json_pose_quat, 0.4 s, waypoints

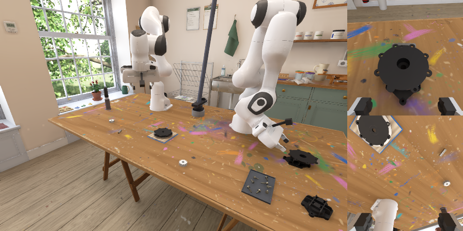R 464 -135 1051, -18 -18 -97, 71 -71 0, 80. L 286 584 837, 7 84 -53, 100 -9 0, 80. Camera 1137 532 1252, -77 -52 -37, -56 83 0
{"right": {"position": [0.464, -0.135, 1.051], "rotation": [0.048, 0.916, 0.380, -0.118], "gripper": 0.080}, "left": {"position": [0.286, 0.584, 0.837], "rotation": [0.327, -0.646, -0.591, -0.356], "gripper": 0.080}}

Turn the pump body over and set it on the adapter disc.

{"left": {"position": [0.284, 0.626, 0.789], "rotation": [0.325, -0.649, -0.588, -0.358]}}
